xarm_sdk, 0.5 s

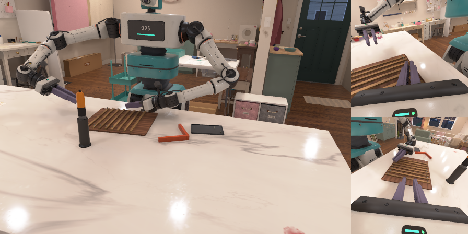R 450 -231 97, -22 87 -44, 97 24 0, 25. L 293 -33 44, -17 -94 -29, -98 17 0, 6. Base. Camera 1454 561 495, -89 -26 -37, -30 95 4
right.set_servo_cartesian([450.4, -230.7, 97.1, 180.0, -63.9, 103.9])
right.set_gripper_position(163)
left.set_servo_cartesian([292.7, -33.4, 43.9, 179.1, -73.3, -99.1])
left.set_gripper_position(40)
base.move(0.0, 0.0, 0.0)

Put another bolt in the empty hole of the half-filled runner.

right.set_servo_cartesian([450.3, -230.5, 97.0, 180.0, -63.9, 103.9])
left.set_servo_cartesian([292.4, -32.4, 39.4, 179.3, -73.2, -99.5])
left.set_gripper_position(0)
